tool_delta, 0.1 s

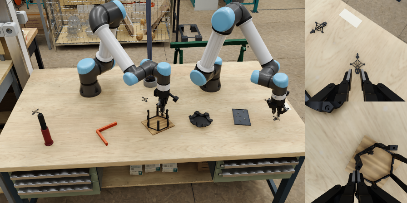R 51 1089 1345, -2 100 -1, -48 -2 -88, 2. L 730 1108 1327, 22 96 19, 64 0 -77, 20. Camera 1168, -1 61 79, 100 1 0

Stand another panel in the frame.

R500501503500500500499
